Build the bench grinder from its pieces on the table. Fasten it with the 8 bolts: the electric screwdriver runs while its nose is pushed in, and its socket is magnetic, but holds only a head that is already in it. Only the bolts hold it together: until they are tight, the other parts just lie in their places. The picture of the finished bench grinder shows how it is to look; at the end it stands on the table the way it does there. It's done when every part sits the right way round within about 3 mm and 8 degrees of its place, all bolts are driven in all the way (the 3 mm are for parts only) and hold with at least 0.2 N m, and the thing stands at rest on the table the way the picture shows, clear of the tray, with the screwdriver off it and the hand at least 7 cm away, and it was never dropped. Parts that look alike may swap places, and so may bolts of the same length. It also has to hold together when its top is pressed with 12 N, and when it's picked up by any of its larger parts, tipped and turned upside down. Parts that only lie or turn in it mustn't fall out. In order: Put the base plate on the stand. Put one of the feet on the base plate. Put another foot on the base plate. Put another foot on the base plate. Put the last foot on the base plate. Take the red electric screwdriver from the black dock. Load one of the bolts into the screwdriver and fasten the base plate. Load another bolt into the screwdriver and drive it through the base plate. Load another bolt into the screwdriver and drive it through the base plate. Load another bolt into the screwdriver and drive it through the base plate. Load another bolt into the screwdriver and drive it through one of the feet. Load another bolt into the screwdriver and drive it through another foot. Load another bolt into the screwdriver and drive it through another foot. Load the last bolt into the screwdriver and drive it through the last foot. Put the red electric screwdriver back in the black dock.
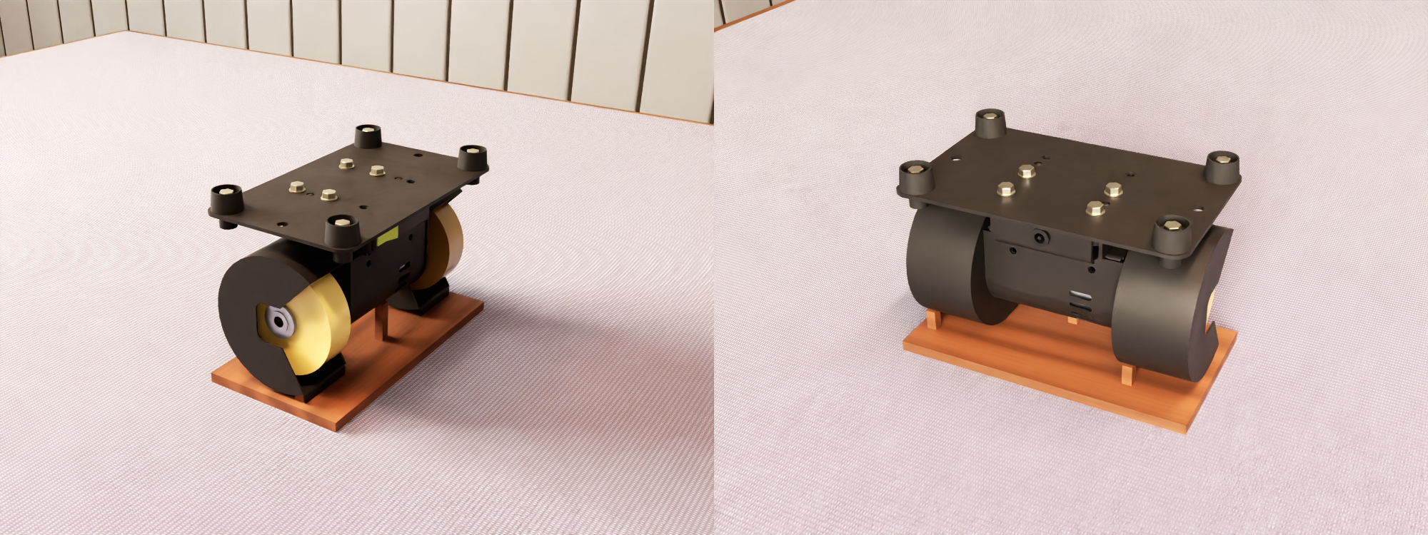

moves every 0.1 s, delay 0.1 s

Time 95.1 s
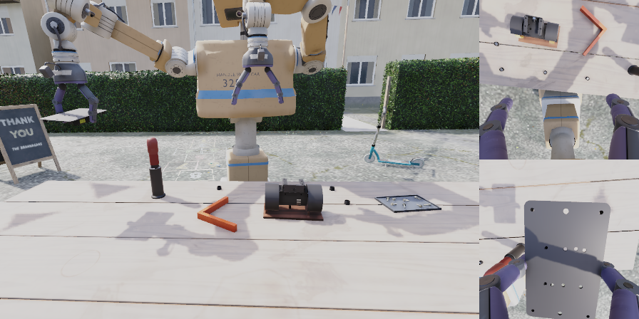C516 R388523436500600500402500517075t500454646i500545646e395447489 L521513452500600500400500493126t500575646i500426647e571439477

B508567482
B508569483
B507567483
B507566483
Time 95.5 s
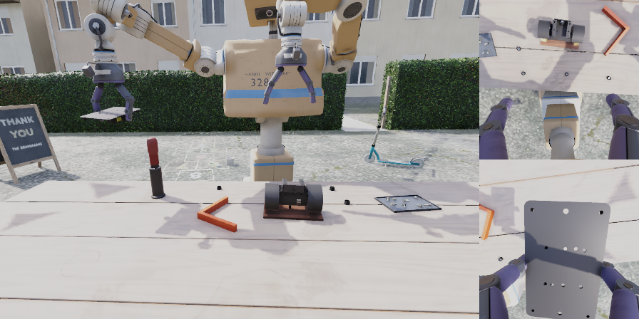C516 R413522441500600500403500522075t500454646i500545646e422447494 L546513450500600500400500498126t500575646i500426647e597439473

B507563484
B507558485
B506552487
B505547488
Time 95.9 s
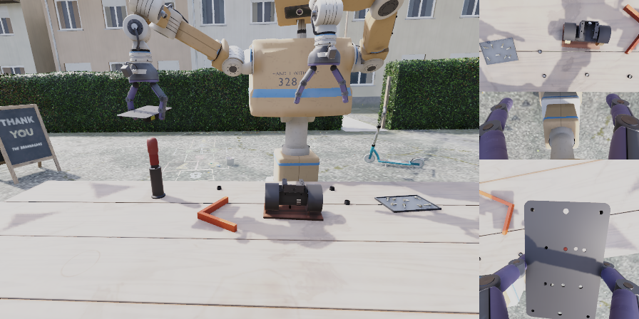C516 R435523445500600500404500527075t500454646i500545646e446447497 L569513447500600500400500503126t500575646i500426647e620439468

B504539490
B503530492
B502520495
B501511497
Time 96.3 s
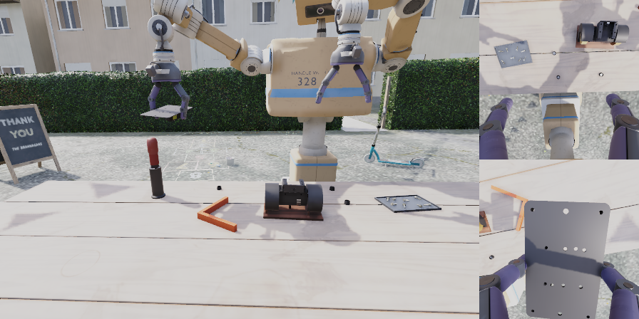C516 R448522446500600500405500530075t500454646i500545646e459447498 L582513445500600500400500505126t500575646i500426647e631439465

hold
hold
hold
hold
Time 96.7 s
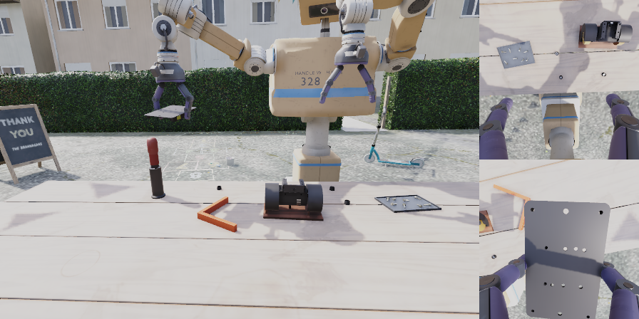C516 R449523447500600500405500530075t500454646i500545646e459447499 L582513445500600500400500506126t500575646i500426647e632439465

hold
hold
hold
hold
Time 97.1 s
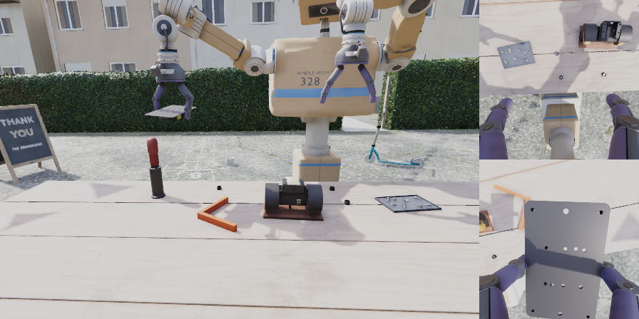C516 R449523447500600500405500530075t500454646i500545646e459447499 L583513445500600500400500506126t500575646i500426647e633439465

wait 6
Rt500516498
hold
hold
hold
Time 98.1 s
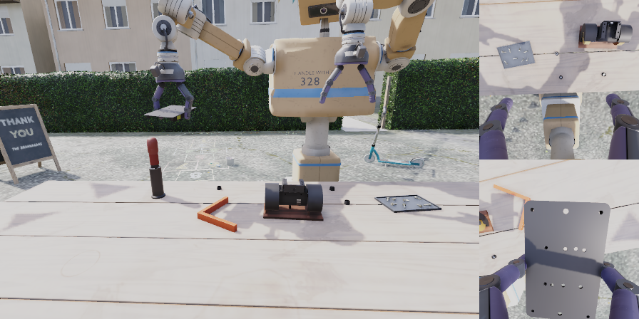C516 R449523447500600500405500530075t500454646i500545646e459447499 L583513445500600500400500506126t500575646i500426647e633439465

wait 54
R502497502500501500500t500514499i500482500 L501500500500499501500
R505497503500504500500t500512499i500484500 L501503497499498503500
R509497505500509500500t500511499i500486500 L501508491499496506500e512504493
R513496509500514500500i500486500 L501514484498494510500e520506490
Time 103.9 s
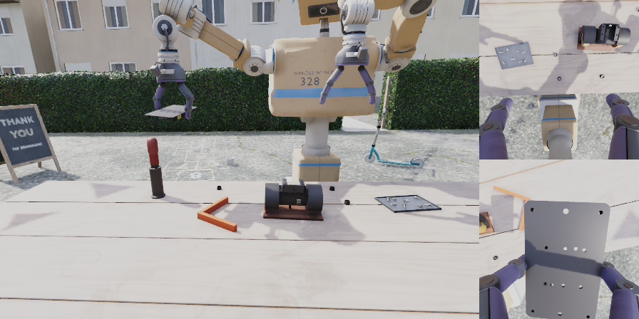C516 R451522447500600500407500537076t500454646i500546647e459446500 L582515443496600499400496502126t500575646i500426647e636440463

R517495513501519500500t500510499i500487500 L500519478498492513500
R520495514501523500500i500488500 L499523474498490516500e531522481
R522496514501526499500 L499525471497488518500
R522497513501527499500t500510500 L500525470496488518500
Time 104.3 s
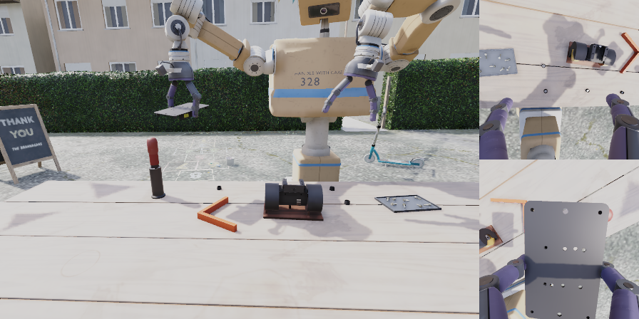C516 R459521452500600501424500565076t500453645i500546647e457445505 L581525431475597494404474488126t500575646i500426647e649448455

R522497513501527499500 L500525470496488518500
R523496512501527500500i500489501 L499526471497489519500
R524496512501527500500 L498528470497489519500
R525498511501527499500 L499528470496488519500
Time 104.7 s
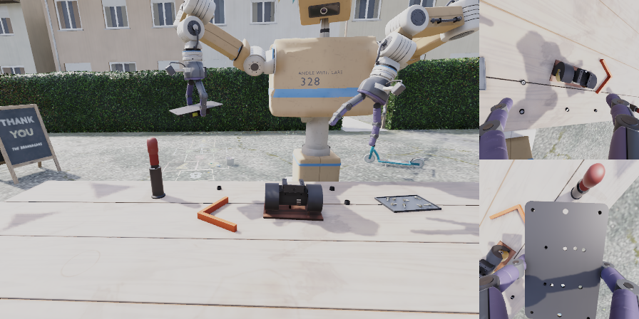C516 R469521457501600502456499590077t500454646i500547647e457445508 L579537418452586485417450474126t500575646i500426647e662464450

R524499510502527499500i500487500 L500525471496488517500
R524498509502526499500e504496496 L500521474497490515500
R524498506501526499500 L500517479497492513500
R525499503501527500500t500509500 L500511487497494509500
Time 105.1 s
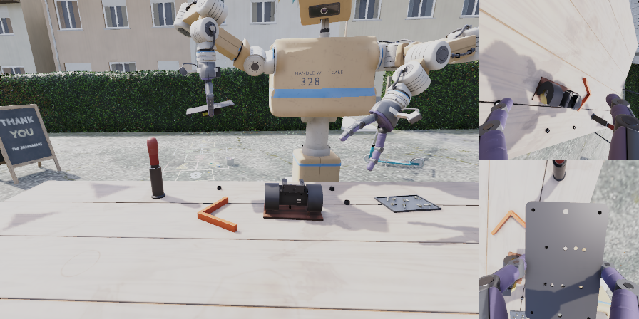C516 R480521460503600502495498600077t500454646i500547647e457444507 L578547406437574474435432465126t500575646i500426647e669480450

R526501501502527500500 L501504494498496505500
R526503499502527499500i500488500 L501501498
R525504497502527499500
R525503496501527500500
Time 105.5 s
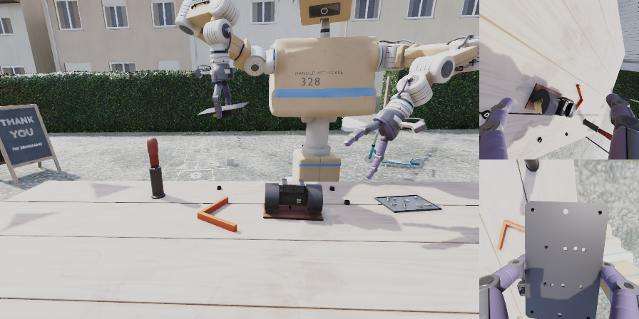C516 R490523459504600504536495593077t500453646i500547647e460443501 L578548404435570471439429464126t500575646i500426647e670483450

R525502496501527500500t500510499e511495484
R524502496501527500500 Le499504500
R524503497501526500500
R524503496502526499500t500509499
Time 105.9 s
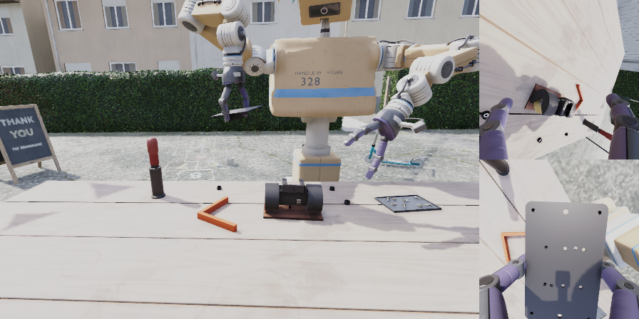C516 R501526456505600504570494572077t500454646i500547647e465442495 L578548404435570471439429464126t500575646i500426647e670484450

R522503493502527499500t500509500
R521506491501527500500e514499481
R520507489501526501500
R519506487502526500500
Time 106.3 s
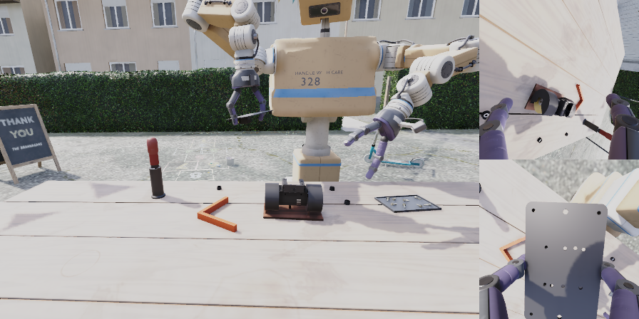C516 R510529451506600504592493538077t500453646i500547647e470442487 L578548404435570471439429464126t500575646i500426647e670483450

R518505487502526500500
R518505486501526500500
R518506485501526500500
R519507485502526501500
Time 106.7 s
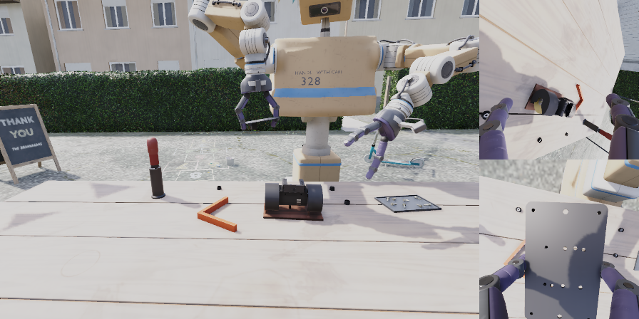C516 R517532444508600505600493499077t500453646i500547647e476445479 L578548404435570471439429464126t500575646i500426647e670483450

R519508486502527501500
R518508486501527500500e517508485
R516509486501527500500
R514509486502526501500
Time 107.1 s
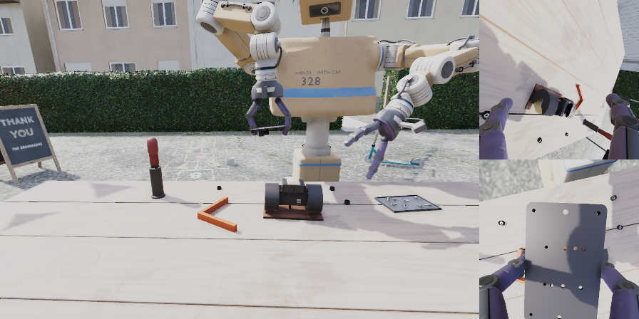C516 R525537437508600505591494459077t500453646i500547647e484449472 L578548404435570471439429464126t500575646i500426647e670483450

R514510485502526501500
R515512483502526501500
R514512484502526501500
R513511485501526501500
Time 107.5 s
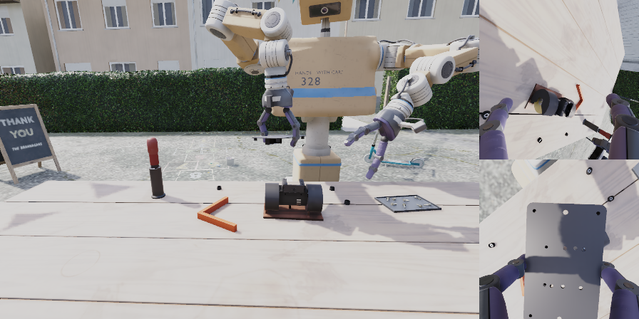C516 R530543429509599506568499426077t500453646i500547647e492455465 L578548404435570471439429464126t500575646i500426647e670483450

R513511486501526501500
R513511486502527501500
R512512487502527501500
R510515488502526501500e519515492
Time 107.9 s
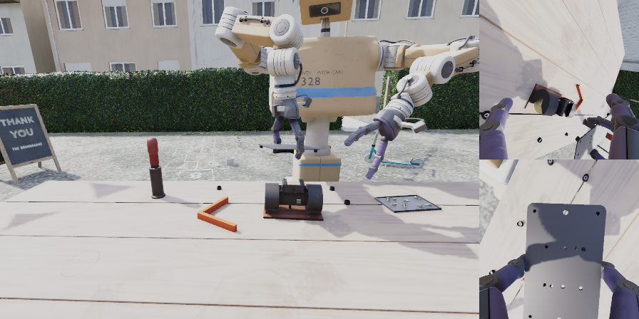C516 R535549422509599506533503406077t500453646i500547647e499462461 L578548404435570471439429464126t500575646i500426647e670483450

R508517490502523501500
R505518492501519501500
R503519495500515500500
R502517498500508500500t500510499
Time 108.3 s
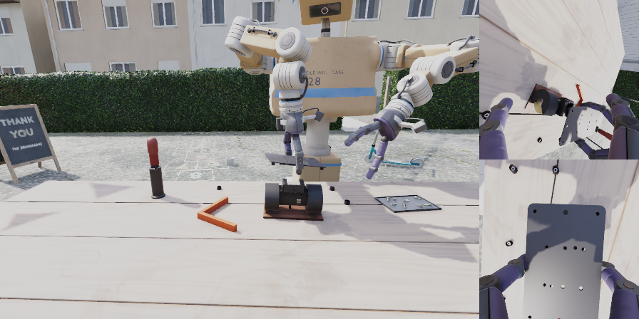C516 R538558418510599506503506400077t500453646i500547647e505469459 L578548404435570471439429464126t500575646i500426647e670483450

R501513500500504500500
R501508501
R500504502499500500500
Rt500509500
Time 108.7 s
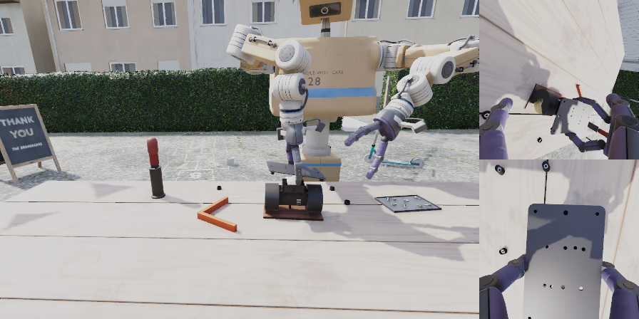C516 R538563418510599506500506400077t500454646i500547647e506472458 L578548404435570471439429464126t500575646i500426647e670483450

hold
hold
hold
hold
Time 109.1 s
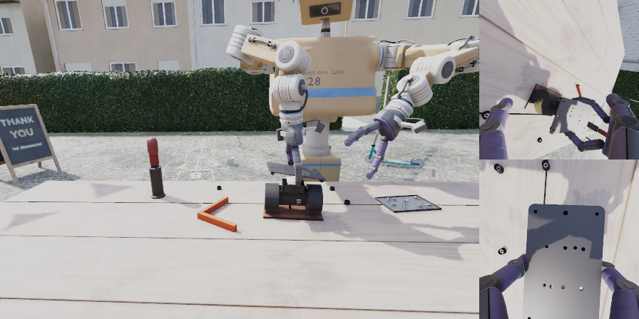C516 R538563418510599506500506400077t500453646i500547647e505472458 L578548404435570471439429464126t500575646i500426647e670483450

R500498502
hold
hold
hold
hold
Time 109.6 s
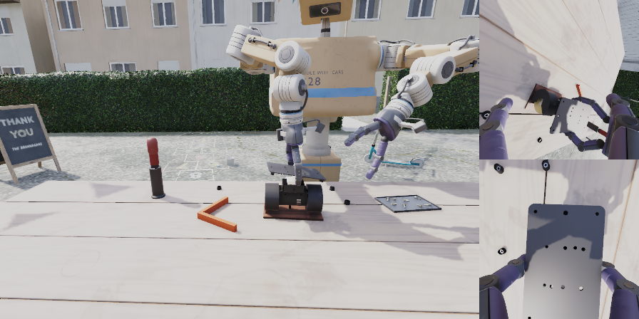C516 R538563418510599506500506400077t500453646i500547647e505472458 L578548404435570471439429464126t500575646i500426647e670483450

hold
hold
hold
hold
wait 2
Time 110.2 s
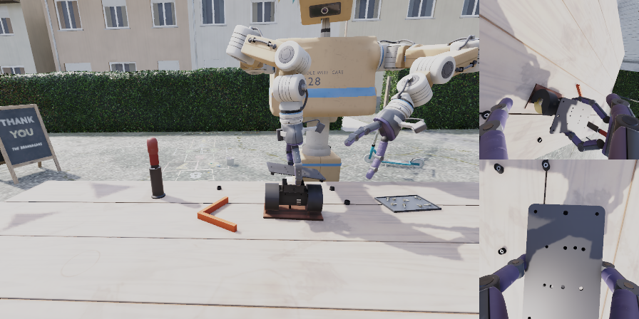C516 R538563418510599506500506400077t500453646i500547647e505472458 L578548404435570471439429464126t500575646i500426647e670483450

hold
hold
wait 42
R500498502500500497500
R499499502500500492500
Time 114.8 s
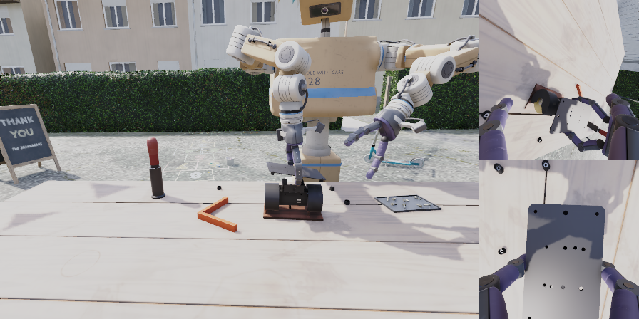C516 R538563418512599506500506400077t500453646i500547647e504473458 L578548404435570471439429464126t500575646i500426647e670483450

R499499503501500489500
R499499503501500489500
R499498502500500492500
R500498502500500496500
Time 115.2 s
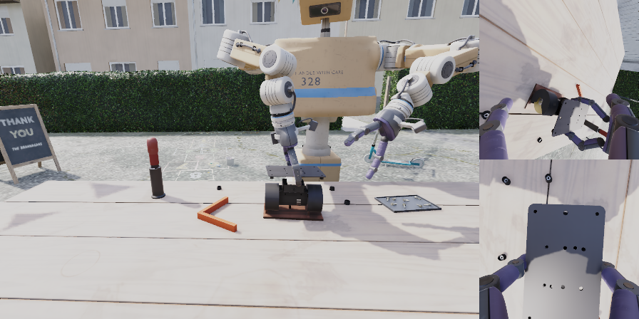C516 R538563418526596506501506400077t500453646i500547647e496475460 L578548404435570471439429464126t500575646i500426647e670483450

hold
hold
hold
hold
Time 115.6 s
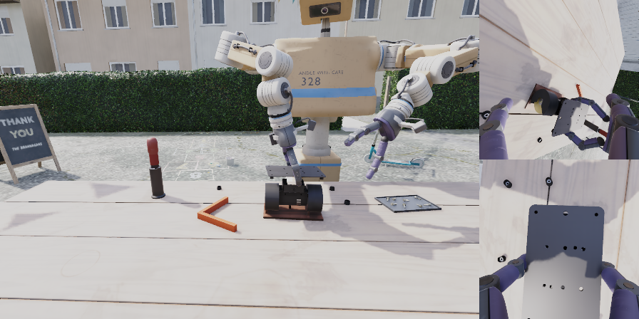C516 R538563418527596507501507400077t500453646i500547647e496475460 L578548404435570471439429464126t500575646i500426647e670483450

hold
hold
hold
hold
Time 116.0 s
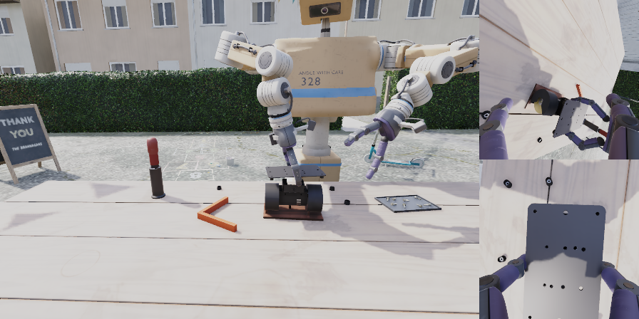C516 R538563418527596507501507400077t500453646i500547647e496475460 L578548404435570471439429464126t500575646i500426647e670483450

hold
hold
hold
hold
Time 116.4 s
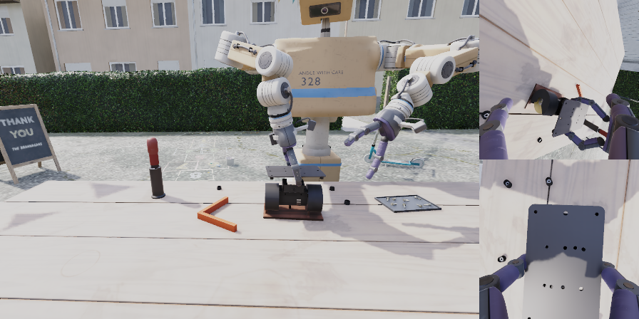C516 R538563418527596507501507400077t500453646i500547647e496475460 L578548404435570471439429464126t500575646i500426647e670483450

hold
hold
hold
hold
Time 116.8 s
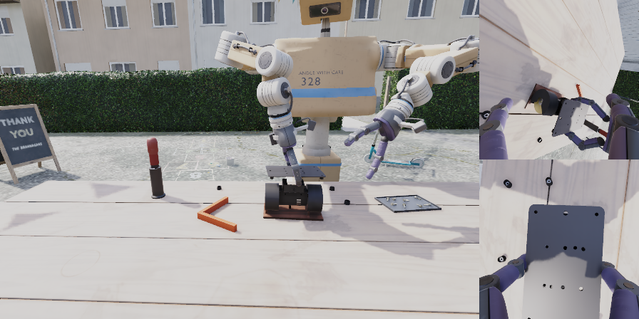C516 R538563418527596507501507400077t500453646i500547647e496475460 L578548404435570471439429464126t500575646i500426647e670483450

hold
hold
hold
hold
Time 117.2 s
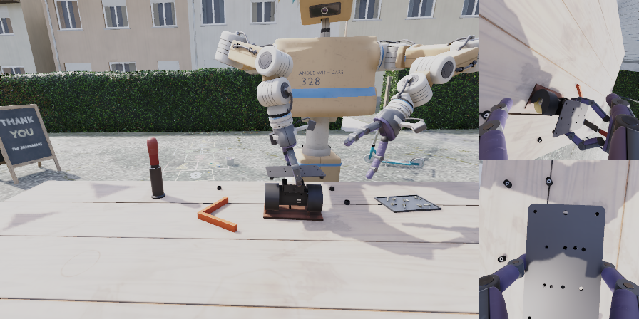C516 R538563418527596507501507400077t500453646i500547647e496475460 L578548404435570471439429464126t500575646i500426647e670483450

hold
hold
hold
hold
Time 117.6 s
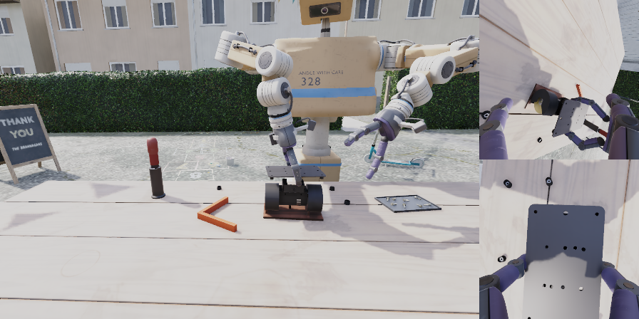C516 R538563418527596507501507400077t500453646i500547647e496475460 L578548404435570471439429464126t500575646i500426647e670483450

hold
hold
hold
hold
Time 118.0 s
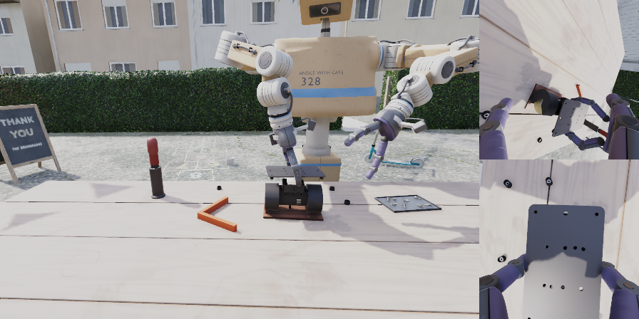C516 R538563418527596507501507400077t500453646i500547647e496475460 L578548404435570471439429464126t500575646i500426647e670483450

hold
hold
hold
hold
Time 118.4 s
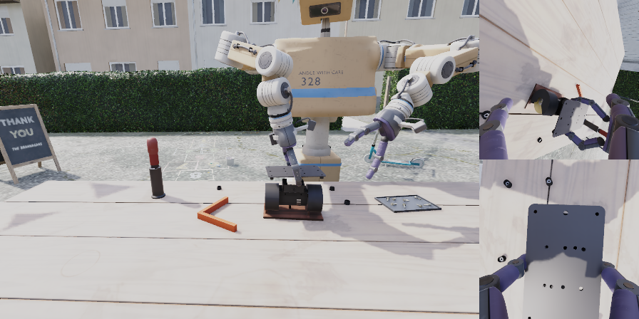C516 R538563418527596507501507400077t500453646i500547647e496475460 L578548404435570471439429464126t500575646i500426647e670483450

hold
hold
hold
hold
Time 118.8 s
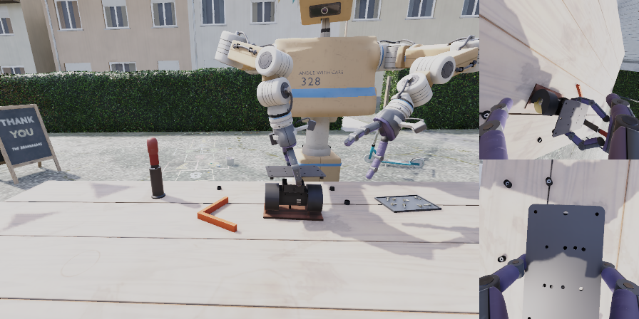C516 R538563418527596507501507400077t500453646i500547647e496475460 L578548404435570471439429464126t500575646i500426647e670483450

hold
hold
hold
hold
hold
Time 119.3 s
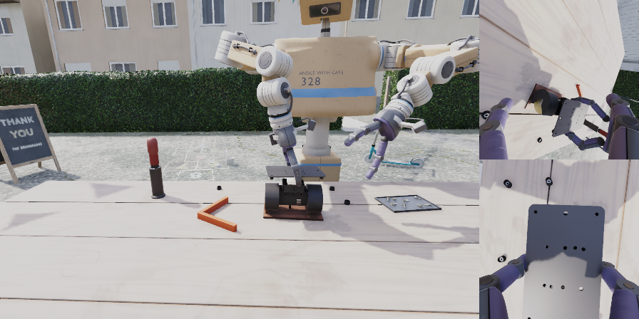C516 R538563418527596507501507400077t500453646i500547647e496475460 L578548404435570471439429464126t500575646i500426647e670483450

hold
hold
hold
R501497501
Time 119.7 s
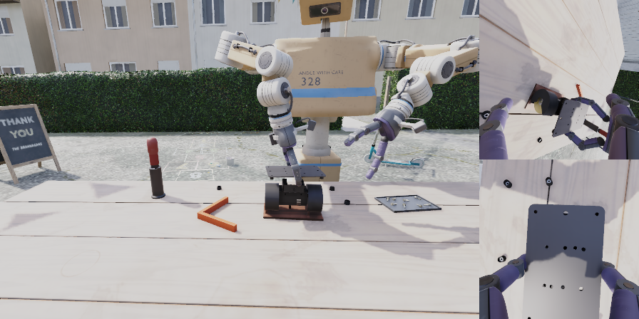C516 R538563418527596507501507400077t500453646i500547647e496475460 L578548404435570471439429464126t500575646i500426647e670483450

R501499500
R501502500500500499500
R501506501
R500509502
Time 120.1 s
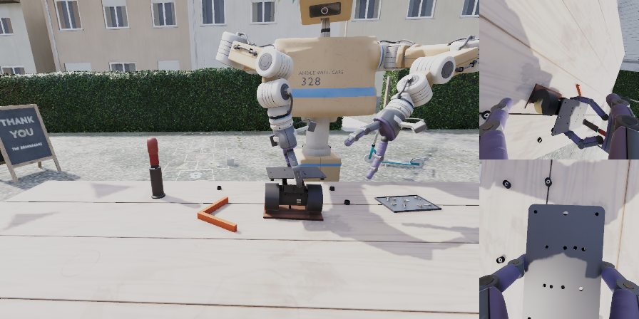C516 R539565418528596507501507400077t500453646i500547647e497477460 L578548404435570471439429464126t500575646i500426647e670483450

R500509503500502500500
R500506503500503500500
R499502503499505500500
R499500504499507500500
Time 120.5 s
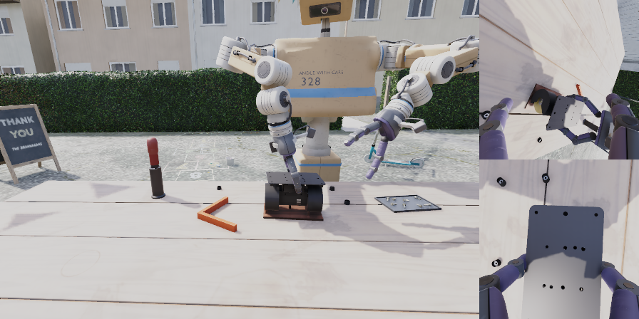C516 R538569418528596505496507400077t500453646i500547647e496479460 L578548404435570471439429464126t500575646i500426647e670483450

R500499504500506500500
R499499504500505501500
R499499503500504501500i500486500
R499499503500502500500
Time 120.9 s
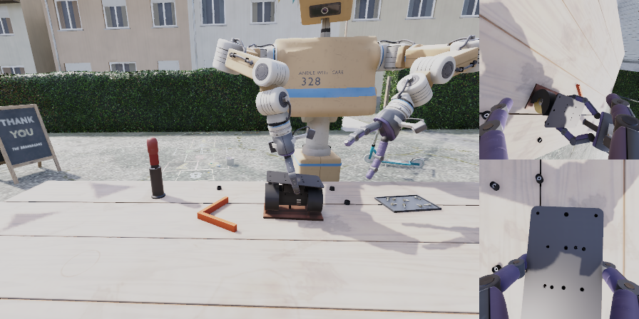C516 R538569418528596503489506401078t500454646i500548647e493480461 L578548404435570471439429464126t500575646i500426647e670483450

hold
hold
hold
hold
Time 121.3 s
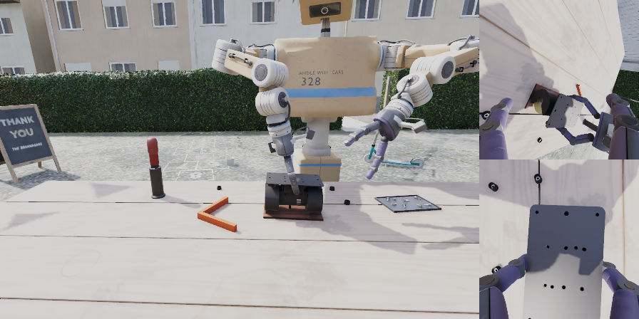C516 R538569418528596503489506401078t500454646i500548647e493480461 L578548404435570471439429464126t500575646i500426647e670483450

hold
hold
hold
hold
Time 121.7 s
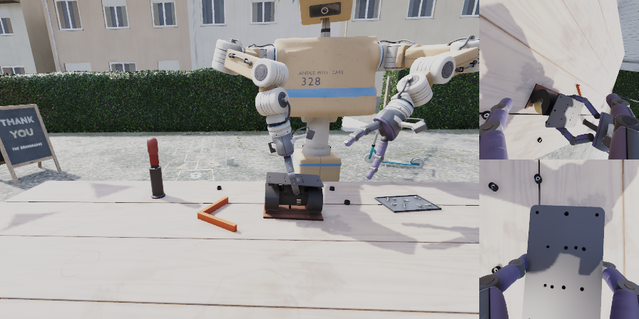C516 R538569418528596503489506401078t500454646i500548647e493480461 L578548404435570471439429464126t500575646i500426647e670483450

hold
hold
hold
hold
hold
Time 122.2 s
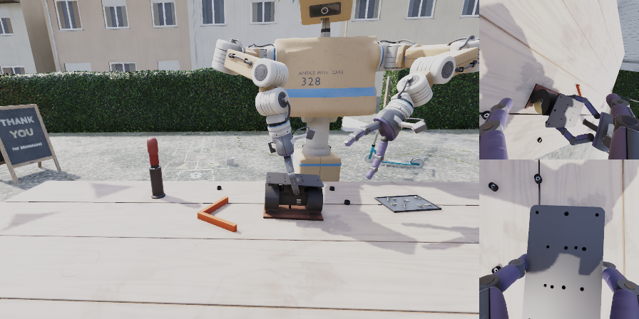C516 R538569418528596503489506401078t500454646i500548647e493480461 L578548404435570471439429464126t500575646i500426647e670483450

hold
hold
hold
hold
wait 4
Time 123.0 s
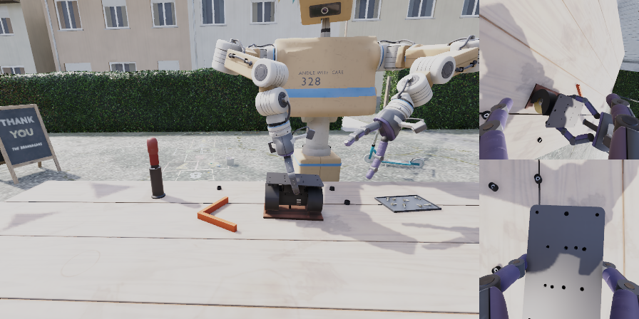C516 R538569418528596503489506401078t500454646i500548647e493480461 L578548404435570471439429464126t500575646i500426647e670483450

hold
hold
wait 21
R500498503501500500500
R500499503
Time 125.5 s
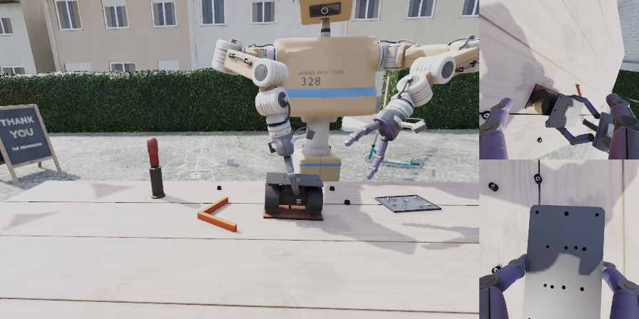C516 R538569418528596503489506401078t500454646i500548647e493480461 L578548404435570471439429464126t500575646i500426647e670483450

hold
R500500503501499501500
R500501503
R500501503501500500500
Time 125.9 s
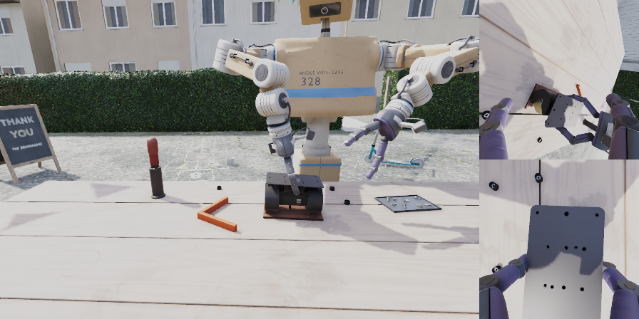C516 R538570418528596504489507401078t500454646i500548647e494481461 L578548404435570471439429464126t500575646i500426647e670483450

hold
R501499503
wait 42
R500499503
hold
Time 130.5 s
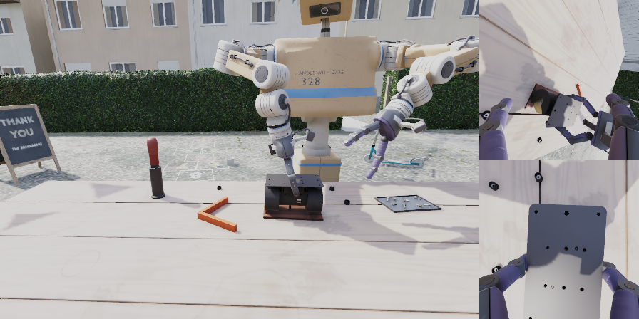C516 R538570419528596504489508401077t500455646i500548647e494481461 L578548404435570471439429464126t500575646i500426647e670483450

hold
hold
R500498504
hold
R501498503
